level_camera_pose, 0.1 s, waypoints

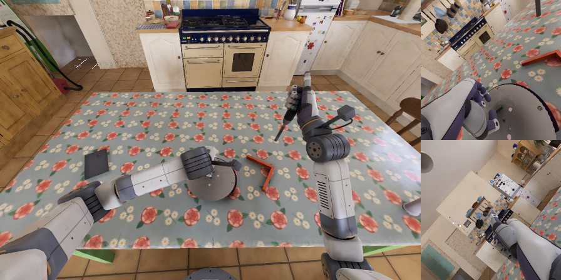R 223 260 470, -75 -13 65, 66 -17 73, 0, tips 54 100 78, 23 40 58, 5 35 56, -11 31 51, -27 35 64. L 2 529 351, 4 100 5, -12 5 -99, 9, tips 17 -30 107, 18 -64 108, 6 -43 74, -10 -40 66, -21 -39 60. Base. Camera 1390, 0 73 68, 100 0 0
R556565367425487565566483573000t500500500i500500500m500500500r500500500l500500500 L500632338504600505488505401009t500500500i500500500m500500500r500500500l500500500 B500500500

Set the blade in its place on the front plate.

R559570367425487565566483573000i500501500m500502500r500501498l500501498 L500632338504600505489505401009l500500499 B500499500
